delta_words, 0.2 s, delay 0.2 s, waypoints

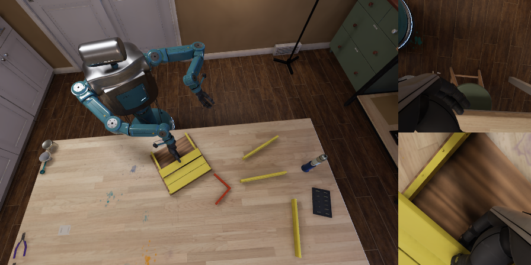R -189 1088 360, 51 36 -78, -16 93 32, 6, tips 15 35 124, 21 54 126, 4 56 125. L 23 1017 730, 76 36 -54, 28 -93 -22, 44, tips 15 -17 125, 21 -76 125, 4 -76 126. Base. Camera 1157, -5 89 45, 100 6 0

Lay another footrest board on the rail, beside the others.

R left 1 down 15 near 1 tipaway 0 close 6t504519493i500487495m500495497 L right 0 tipaway 0 open 1t500501500i500500500m500500500 B500499500
